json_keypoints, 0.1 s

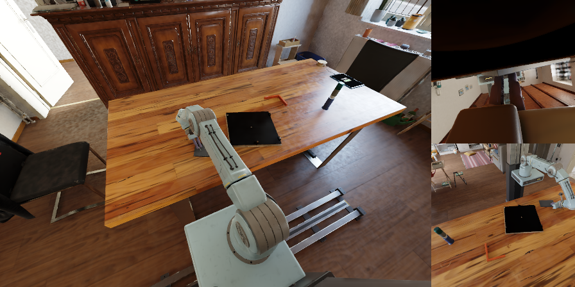R 583 28 17, -80 -12 -59, 15 -99 0, 8. Base. Camera 11 155 737, 59 -25 -77, -39 -92 0
{"arm": {"points": [679.0, 42.2, 87.8, 581.2, 41.7, 16.8, 585.4, 14.1, 16.8]}, "base": [0.0, 0.0, 0.000]}

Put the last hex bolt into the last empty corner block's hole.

{"arm": {"points": [679.0, 42.2, 90.8, 581.8, 37.8, 19.8, 584.8, 18.0, 19.8]}, "base": [0.0, -0.2, 0.000]}
